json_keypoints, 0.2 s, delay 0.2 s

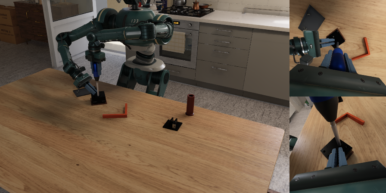R 429 -25 823, -12 77 -62, 99 16 0, 8. L 430 9 958, 0 -1 -100, 3 100 -1, 35. Base. Camera 1525 1064 1551, -74 -49 -45, -55 83 0
{"right": {"points": [443.3, -117.4, 897.2, 415.0, -26.8, 822.5, 442.3, -22.4, 822.6]}, "left": {"points": [430.3, 9.6, 1077.7, 431.1, 36.4, 957.6, 429.7, -18.5, 957.9]}, "base": [0.0, 0.0, 0.000]}

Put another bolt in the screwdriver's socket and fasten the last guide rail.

{"right": {"points": [443.3, -117.2, 895.6, 414.2, -27.0, 820.6, 442.6, -22.4, 820.6]}, "left": {"points": [430.2, 9.5, 1071.2, 430.7, 18.9, 951.2, 430.0, -1.1, 951.3]}}
